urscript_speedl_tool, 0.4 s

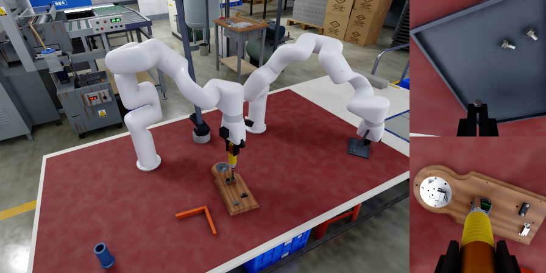R 78 650 780, 1 100 0, 60 0 -80, 34. L 780 807 974, 24 95 21, -65 0 76, 2. Camera 858, -3 60 80, 100 6 0

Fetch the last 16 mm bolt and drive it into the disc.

speedl(in_tool([0.000, 0.000, 0.005, 0.00, 0.00, 0.00]), a=5) # right
rq_move(196) # right
speedl(in_tool([0.001, 0.004, -0.016, -0.01, 0.01, 0.00]), a=5) # left
rq_move(255) # left
